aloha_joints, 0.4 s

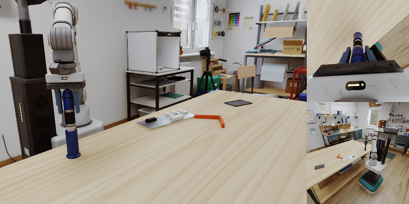R joints 124 12 101 0 67 8, -205 -399 927, 0 -1 -100, -74 67 -1, 43. Torso joints 306. Base. Camera -601 -1089 1147, 74 62 -25, 64 -77 0
[2.160, 0.213, 1.757, 0.002, 1.166, 0.147, 0.39, 0.306, 0.000, 0.000, 0.000]

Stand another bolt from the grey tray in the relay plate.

[2.161, 0.214, 1.757, 0.004, 1.167, 0.146, 0.57, 0.306, 0.000, 0.000, 0.000]
